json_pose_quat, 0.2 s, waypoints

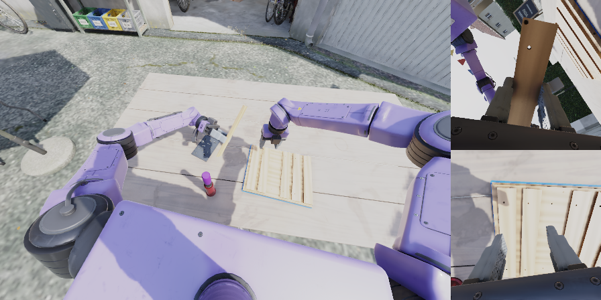R 516 -96 886, 0 -1 -100, 20 -98 1, 58. L 481 97 924, -43 -90 -1, 64 -30 -71, 37. Base. Camera 116 15 1467, 49 11 -86, 22 -97 0
{"right": {"position": [0.516, -0.096, 0.886], "rotation": [0.006, 0.995, 0.102, -0.002], "gripper": 0.058}, "left": {"position": [0.481, 0.097, 0.924], "rotation": [0.120, 0.410, 0.580, -0.694], "gripper": 0.037}, "base": [0.000, 0.000, 0.000]}

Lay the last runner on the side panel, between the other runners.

{"left": {"position": [0.482, 0.093, 0.924], "rotation": [0.122, 0.405, 0.579, -0.697], "gripper": 0.027}}
